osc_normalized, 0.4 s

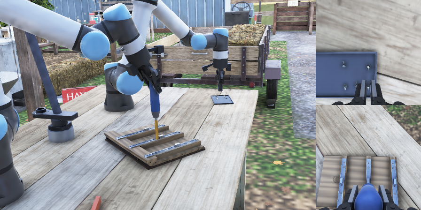R 406 -8 232, 26 35 -90, 81 -59 1, 31. L 523 684 60, -1 -1 -100, -30 95 0, 6. Camera 804 -1100 524, -32 90 -30, 95 32 -5

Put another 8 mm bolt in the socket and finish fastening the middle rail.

[0.000, 0.000, 0.000, 0.000, 0.000, 0.000, 1.00, -0.040, -0.004, -0.127, 0.003, -0.013, 0.014, 0.81]
